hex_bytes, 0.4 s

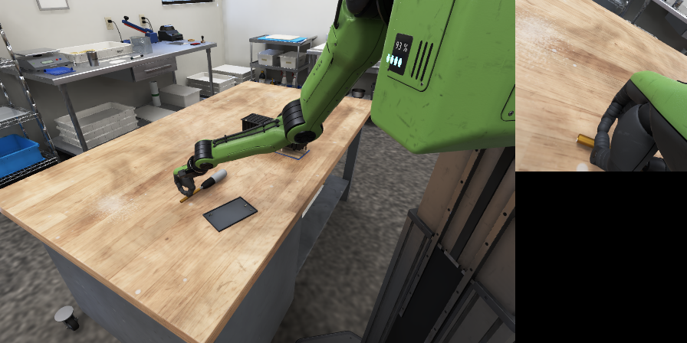R -248 582 769, -9 100 -2, -70 -5 71, 0, tips 17 39 106, 19 51 108, 7 45 64, -10 43 57. Base. Camera 606, 0 54 84, 100 0 0

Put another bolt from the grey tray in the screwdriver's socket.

7FC80083080B8077FBFFF800800800800800800800800800800800800800800800
